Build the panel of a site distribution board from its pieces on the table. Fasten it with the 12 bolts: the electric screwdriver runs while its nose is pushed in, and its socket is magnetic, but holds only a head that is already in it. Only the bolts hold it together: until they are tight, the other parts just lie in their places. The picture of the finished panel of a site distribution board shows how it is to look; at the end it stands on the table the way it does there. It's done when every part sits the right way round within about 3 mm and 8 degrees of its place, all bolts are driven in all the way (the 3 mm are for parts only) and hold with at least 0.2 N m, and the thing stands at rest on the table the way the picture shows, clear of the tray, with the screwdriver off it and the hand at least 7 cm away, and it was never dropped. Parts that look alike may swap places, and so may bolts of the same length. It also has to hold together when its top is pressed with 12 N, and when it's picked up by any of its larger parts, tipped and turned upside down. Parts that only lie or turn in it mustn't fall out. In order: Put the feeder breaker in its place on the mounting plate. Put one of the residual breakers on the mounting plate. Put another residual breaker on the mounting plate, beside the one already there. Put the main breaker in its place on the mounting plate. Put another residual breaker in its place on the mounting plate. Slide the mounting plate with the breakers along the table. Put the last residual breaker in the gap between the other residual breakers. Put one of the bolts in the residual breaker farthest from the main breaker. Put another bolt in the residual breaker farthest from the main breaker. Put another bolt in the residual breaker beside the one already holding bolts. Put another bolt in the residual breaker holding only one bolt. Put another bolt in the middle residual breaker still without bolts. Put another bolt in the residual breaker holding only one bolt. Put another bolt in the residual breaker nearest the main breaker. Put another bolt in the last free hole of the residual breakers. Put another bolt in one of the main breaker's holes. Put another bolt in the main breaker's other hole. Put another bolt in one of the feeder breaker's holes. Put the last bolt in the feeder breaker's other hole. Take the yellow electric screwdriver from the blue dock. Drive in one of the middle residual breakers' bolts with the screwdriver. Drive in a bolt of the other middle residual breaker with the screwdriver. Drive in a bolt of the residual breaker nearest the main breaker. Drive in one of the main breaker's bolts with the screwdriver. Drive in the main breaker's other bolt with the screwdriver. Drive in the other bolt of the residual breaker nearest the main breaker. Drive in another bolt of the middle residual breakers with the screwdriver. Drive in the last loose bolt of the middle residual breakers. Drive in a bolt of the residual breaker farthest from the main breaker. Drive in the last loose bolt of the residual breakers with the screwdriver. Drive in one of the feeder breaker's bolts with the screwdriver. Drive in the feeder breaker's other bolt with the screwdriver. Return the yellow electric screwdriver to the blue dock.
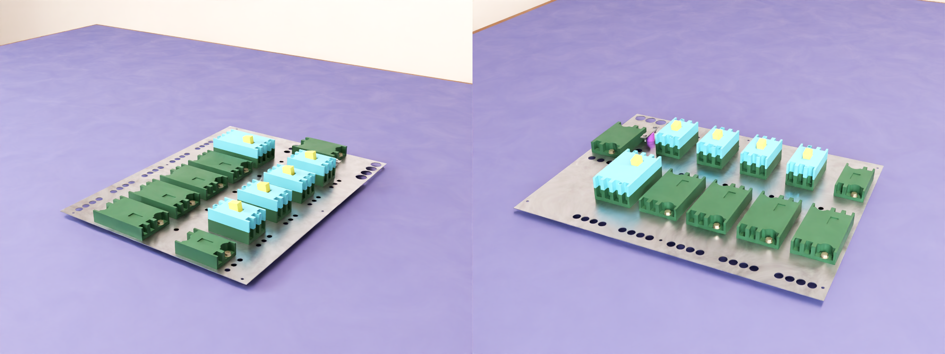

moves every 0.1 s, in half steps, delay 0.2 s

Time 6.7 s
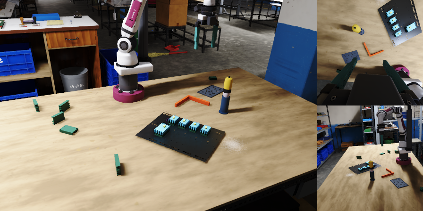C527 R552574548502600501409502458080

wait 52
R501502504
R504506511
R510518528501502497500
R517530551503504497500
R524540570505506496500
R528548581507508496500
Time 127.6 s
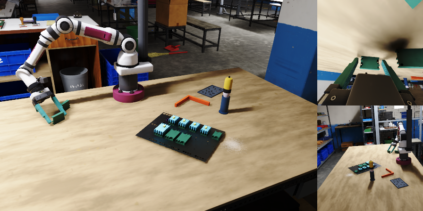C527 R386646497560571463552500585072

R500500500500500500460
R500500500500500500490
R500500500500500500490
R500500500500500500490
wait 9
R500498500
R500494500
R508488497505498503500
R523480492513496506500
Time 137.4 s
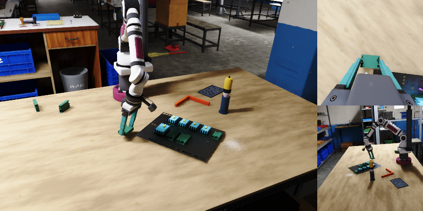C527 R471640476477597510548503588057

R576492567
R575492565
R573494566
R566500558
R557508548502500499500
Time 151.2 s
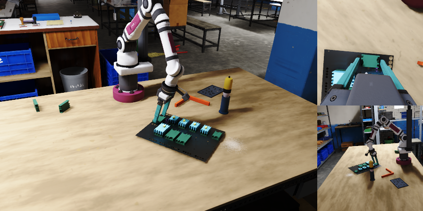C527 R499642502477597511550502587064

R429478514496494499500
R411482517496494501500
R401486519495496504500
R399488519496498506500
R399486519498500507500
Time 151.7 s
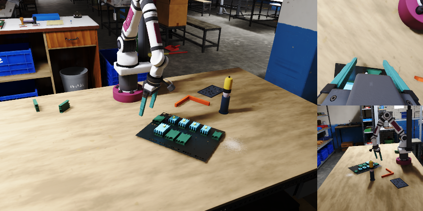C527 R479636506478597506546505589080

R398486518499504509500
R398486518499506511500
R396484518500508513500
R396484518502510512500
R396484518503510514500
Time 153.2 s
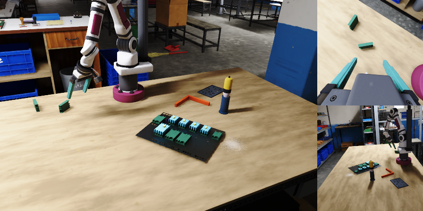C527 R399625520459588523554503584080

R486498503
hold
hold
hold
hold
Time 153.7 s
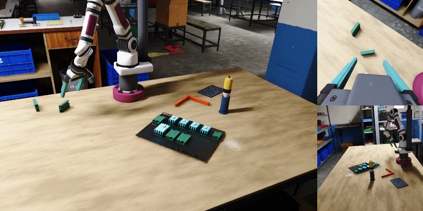C527 R395624520457587525553502585080

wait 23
R496504501500496500500
R492512503500492500500
R485528505500484500500
R473546509500474500500
R470552510500472500500
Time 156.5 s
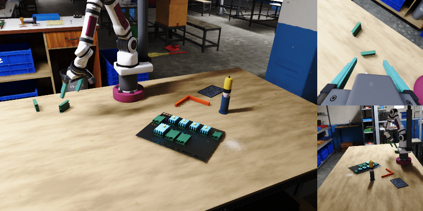C527 R393627521455587522548502588080

R472554512500474500500
R479548507500482500500
R487540504
R489530504498498501500
R492524503
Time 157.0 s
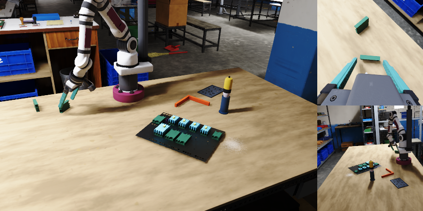C527 R387641523452587514531501595080

R496518501
R496510499
R497504499
hold
hold
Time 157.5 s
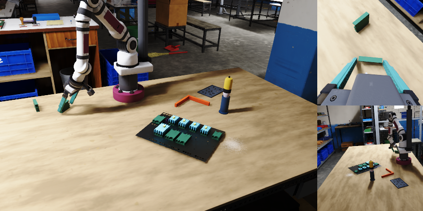C527 R386645523452587514530502595080

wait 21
R500500500500500500460
R500500500500500500460
R500500500500500500460
R500500500500500500460
R500500500500500500490
R500500500500500500490
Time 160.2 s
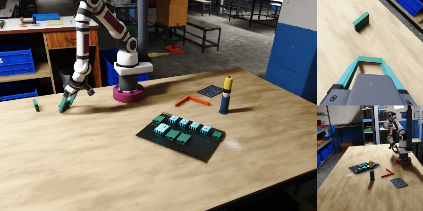C527 R386645523452587514530502595065

R500500500500500500490
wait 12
R501498502
R503494501502500499500
R518486502505504496500
R537482502509506490500
R563484504514510485500
R584490505518514477500
R599494505518514473500
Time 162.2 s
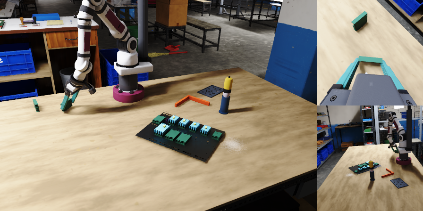C527 R393642524458588521535494594065

R604496501515514470500
R604496496513512468500
R605498492508512468500
R606498488506512466500
R605498486504510467500
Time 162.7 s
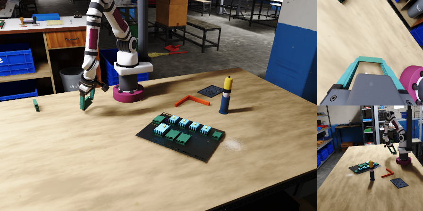C527 R418640524480591536540475588065

R604498482502508468500
R603496480500506468500
R602496476497506467500
R600496472495508468500
R601496468495508468500
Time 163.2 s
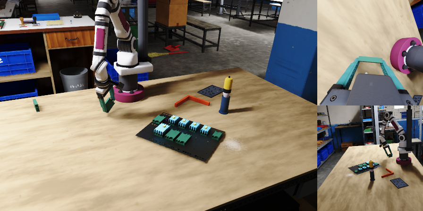C527 R445640520507592538537462585065

R600496464494508468500
R599496462492508469500
R598498460489508468500
R597498457487510468500
R594498453486510471500
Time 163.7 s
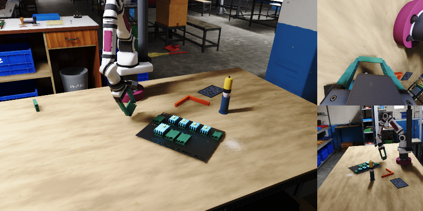C527 R472639511533589533531457585065

R591496450484510472500
R590496446482512470500
R588496443480514471500
R588496441478514474500
R584496438475514475500
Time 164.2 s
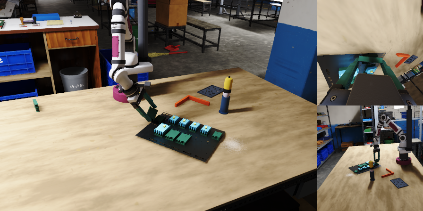C527 R497639498557580517528461588065

R584496431473514477500
R581496428471516478500
R579498427470518479500
R577498421466520482500
R571496417463522485500
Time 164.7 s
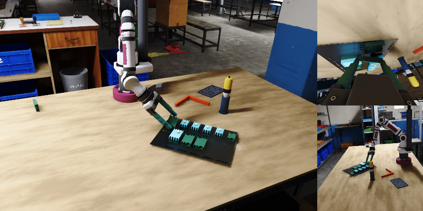C527 R519638480573568491534475591065

R562500422465522489500
R552512436471520491500
R535518452478516493500
R522528471486510496500
R500500500500500500500
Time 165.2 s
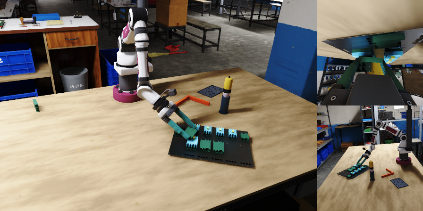C527 R535638462575553460549497587064

hold
hold
hold
hold
hold
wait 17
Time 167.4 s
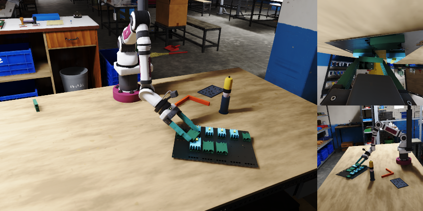C527 R535638461575551459549498587064

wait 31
R500500500
R500494500
R502488499
R508478499500498500500
R520472495500494500500
R543476490499490498500
R566486484497484497500
R586498479496480495500
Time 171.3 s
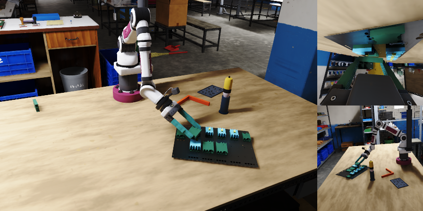C527 R538633461576552461547498588064

R595506476496478495500
R599506475496478495500
R602506476496478493500
R602506476496480493500
R599508475496482493500
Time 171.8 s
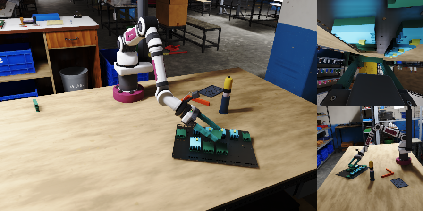C527 R563634454584548476528499596064

R589514476496484495500
R571520480496488495500
R546528487496494495500
R525530494
R509524497499500498500
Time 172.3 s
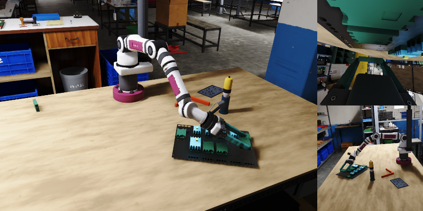C527 R586638449589544488513501599064

R502516499
R500508500
hold
hold
hold
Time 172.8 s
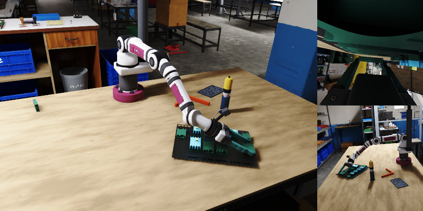C527 R588642448590543488513501599064

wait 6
R500502500
R500504500
R500506500
R500508500
R500510500
R500510500
R500508500
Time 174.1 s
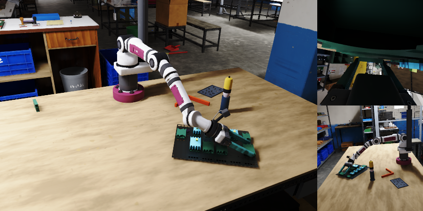C527 R588644448590543488513501599064

R500506500
hold
hold
hold
hold
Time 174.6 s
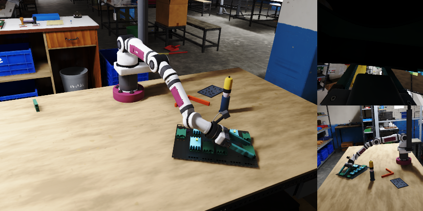C527 R588645448590543488513501599064

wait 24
R498504501501500502514
R498504501501500502508
hold
hold
hold
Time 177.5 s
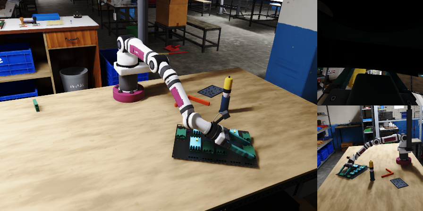C527 R588645448589543488513501599074

hold
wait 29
R500496500
R501492502
R501482502498500501500
R500472500496498501491
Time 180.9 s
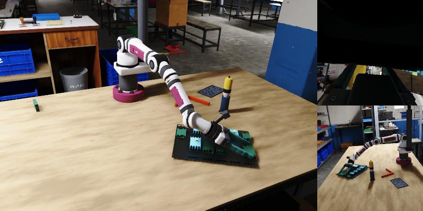C527 R588644448589543488513501599072

R495470504489494506500
R491474510479488513500
R484484514467480522500
R479494518458472527500
R477496520453466531500
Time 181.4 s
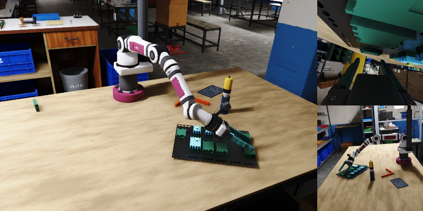C527 R586638450586549488503518598063

R475498521452462533500
R474500522454460532500
R474500522456458532500
R475500521458456533500
R475500521460454532500
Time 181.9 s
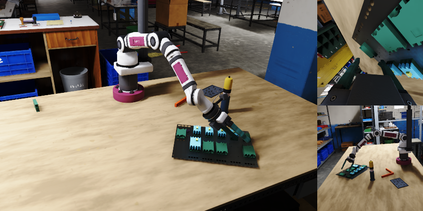C527 R580636455573567490462553576063

R475500521464452531500
R475502521467450532500
R475500521467448532500
R475500521469446532500
R474500522472444530500
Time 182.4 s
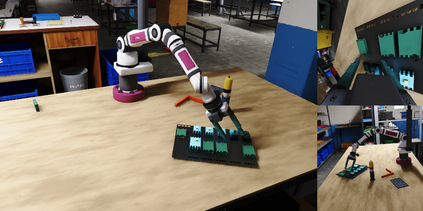C527 R574636461556583493422555529063

R474500522476444529500
R475500521479442530500
R475500521481442532500
R475500521482440529500
R475500521486438528500
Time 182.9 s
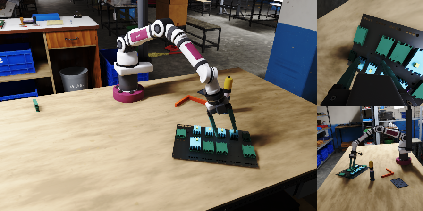C527 R567636468532595496410529467063

R475500521491438529500
R476502523493438530500
R475500521495438529500
R475500521498438526500
R475500521502438525500
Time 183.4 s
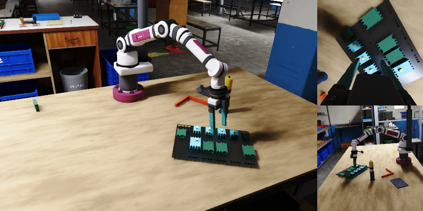C527 R561636474510599500436507424063

R477502520505440526500
R480506517505448521500
R484514514506460517500
R489522510504476511500
R493530504502488506500
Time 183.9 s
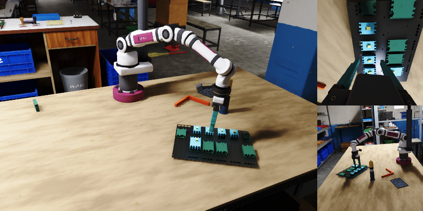C527 R555637479489599503481501402063

R498530501
R500528500
R500522500
R500514500
hold
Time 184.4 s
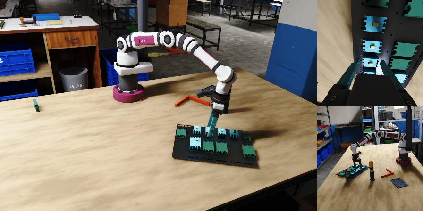C527 R554645480486599503486501401063

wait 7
R500500500500500500460
R500502500500500500460
R500502500500500500460
R500500500
R500498500500500500460
